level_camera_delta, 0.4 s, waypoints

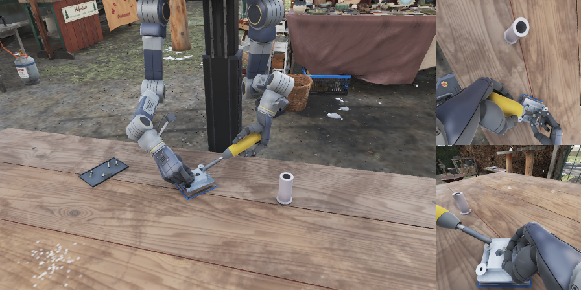R -107 626 791, 60 78 16, 26 0 -97, 0, tips 18 40 105, 19 54 107, 7 45 63, -10 43 56, -22 41 51. L 50 539 833, -89 40 -22, -44 -89 15, 28, tips 16 -25 124, 23 -68 124, 6 -68 123, -10 -43 56, -22 -42 51. Base. Camera 662, -2 54 84, 100 4 0

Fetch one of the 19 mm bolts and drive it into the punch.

R499501500500500500500t500505498i501494497m500500501r500500500l501500500 L494504500500500501483t502470491i499515497m500517494r500500500l501501500 B500500500
